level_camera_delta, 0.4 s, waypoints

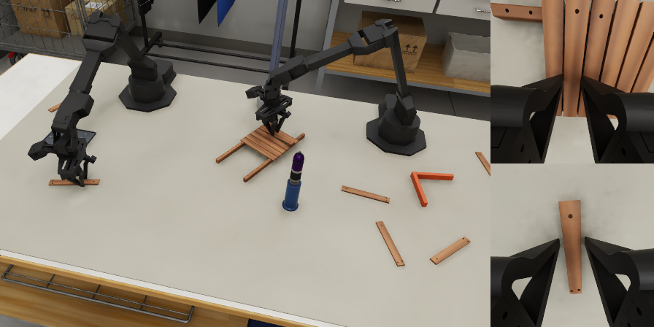R -454 875 830, 0 100 0, 5 0 -100, 31. L 136 851 1066, 6 100 -5, -66 0 -75, 20. Camera 887, 3 69 73, 100 -4 0

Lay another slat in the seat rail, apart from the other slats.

R500500500500500500484 L500501500500500500496
